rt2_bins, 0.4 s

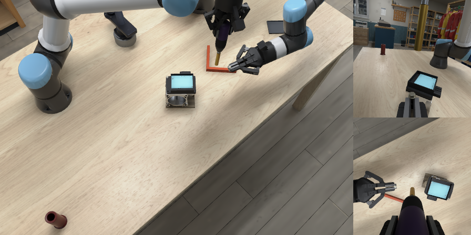R 497 70 426, -1 0 -100, -42 -91 0, 35. L 522 147 194, -34 -92 -18, -94 32 15, 3. Camera 916 -481 1163, -34 30 -89, 66 75 0

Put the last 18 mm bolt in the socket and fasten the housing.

0 135 133 119 128 128 128 185 124 96 130 108 114 125 255
